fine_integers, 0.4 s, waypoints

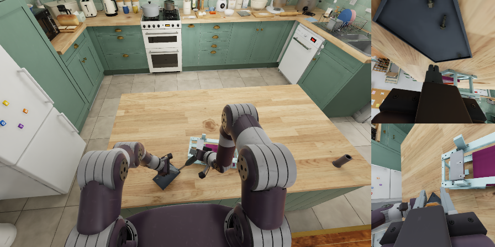R 454 -97 191, 65 42 -64, 0 -84 -55, 35. L 423 16 42, 0 -66 -75, 100 0 0, 1. Base. Camera 21 -7 955, 64 -6 -76, -9 -100 0
45403,-9666,19124,-24257,2709,-8876,3544,42252,1649,4222,18010,17993,-6851,119,0,0,0

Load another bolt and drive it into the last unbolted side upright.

45364,-9602,19202,-24233,2658,-8814,2566,42264,1617,4224,17985,17982,-6854,1618,-2,16,0
